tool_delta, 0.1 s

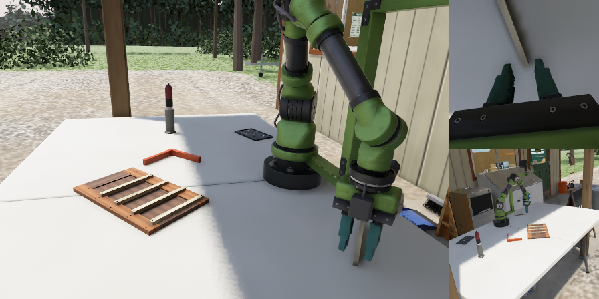R 244 344 476, -1 100 1, 81 1 -59, 34. Camera 382, 1 33 94, 100 -2 0

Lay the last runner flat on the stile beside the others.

R497503507500500483488
